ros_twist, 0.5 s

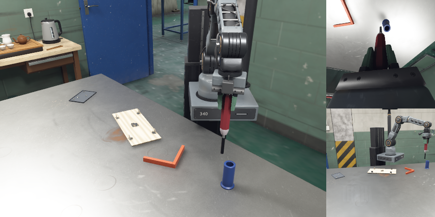R 532 -20 1067, 0 0 -100, 26 97 0, 28. Base. Camera 1337 -185 1477, -88 -4 -47, -3 100 -2

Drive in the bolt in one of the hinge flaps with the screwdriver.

twist: {linear: {x: -0.161, y: -0.146, z: -0.039}, angular: {x: 0.00, y: 0.00, z: -0.41}}
gripper: {position: 0.000}
cmd_vel: {linear: {x: 0.000, y: 0.000}, angular: {z: 0.000}}
